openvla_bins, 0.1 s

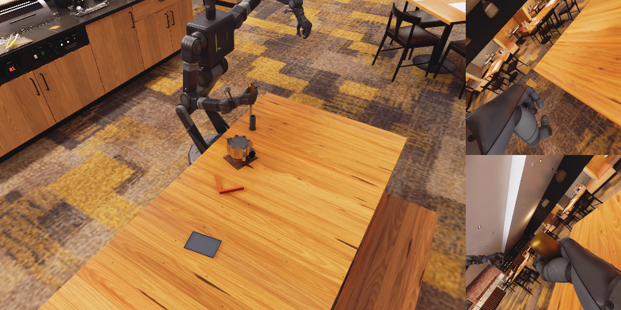R 130 -395 2059, 43 -67 61, 90 22 -39, 0, tips 35 64 102, 20 38 68, 6 37 67, -9 33 62, -22 32 59. L 452 -765 2282, 2 74 68, -59 -54 60, 7, tips 18 -31 106, 18 -63 108, 6 -44 74, -10 -40 66, -21 -39 60. Base. Camera 1383, -2 -74 -67

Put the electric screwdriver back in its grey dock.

130 128 137 129 127 127 0 128 128 128 128 128 128 128 128 128 128 128 128 128 128 128 128 128 128 128 128 128 18 128 128 128 128 128 128 128 128 128 128 128 128 128 128 128 128 128 128
